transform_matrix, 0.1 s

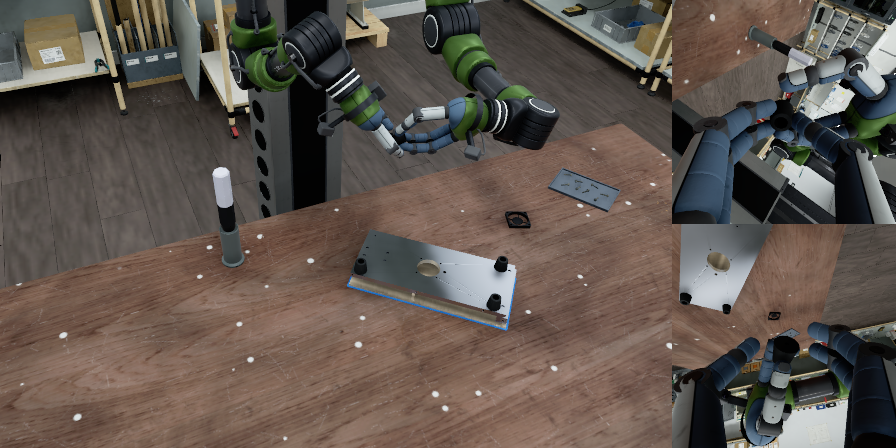R 448 -156 1055, 5 60 -80, -96 25 12, 48, tips 0 -33 146, 12 31 146, -12 32 146. L 460 -132 1061, -59 -71 -39, 3 -49 87, 13, tips 0 15 145, 12 -16 147, -12 -15 147. Base. Camera 1125 -775 1683, -59 44 -68, 58 81 2
right matrix: -0.272 -0.961 0.053 0.448 -0.763 0.249 0.596 -0.156 -0.586 0.122 -0.801 1.055; gripper: 0.048; thumb: 0.000 -0.033 0.146; index: 0.012 0.031 0.146; middle: -0.012 0.032 0.146
left matrix: 0.810 0.029 -0.586 0.460 -0.498 -0.494 -0.713 -0.132 -0.310 0.869 -0.386 1.061; gripper: 0.013; thumb: 0.000 0.015 0.145; index: 0.012 -0.016 0.147; middle: -0.012 -0.015 0.147
base: 0.000 0.000 0.000

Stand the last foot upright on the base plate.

right matrix: -0.319 -0.946 0.054 0.446 -0.726 0.280 0.628 -0.174 -0.609 0.161 -0.776 1.074
left matrix: 0.823 -0.026 -0.567 0.469 -0.489 -0.540 -0.685 -0.122 -0.288 0.841 -0.457 1.054; gripper: 0.000; thumb: 0.000 0.007 0.142; index: 0.012 -0.008 0.144; middle: -0.012 -0.008 0.144
